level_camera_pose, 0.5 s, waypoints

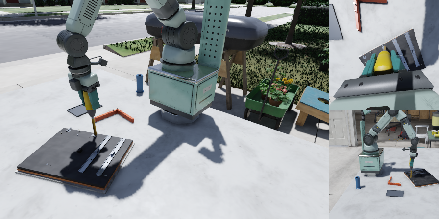R -261 358 680, 8 99 12, 86 0 -52, 40. Camera 527, 1 48 88, 100 -3 0
R435590420508599512586500448040

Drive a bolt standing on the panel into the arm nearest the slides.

R435589420507599512586500448030
